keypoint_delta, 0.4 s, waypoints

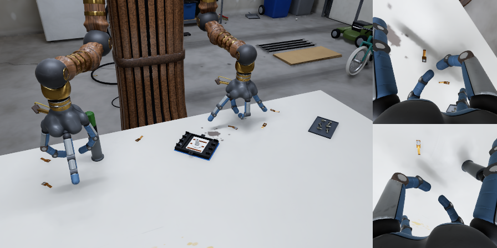R -360 615 739, 0 100 0, 93 0 36, 33, tips 0 -27 163, 145 0 158, 0 26 163, -143 0 160. L 238 696 1114, 0 100 0, -32 0 95, 16, tips 0 18 161, 135 0 166, 0 -17 160, -134 0 168. Base. Camera 745, 0 56 83, 100 -1 0

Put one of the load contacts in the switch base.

R499500500498500499506499502t500500500i500500500m500500500r496500496 L488492479520500495479500505t500497499i504500497m500505498r493500495 B500500500
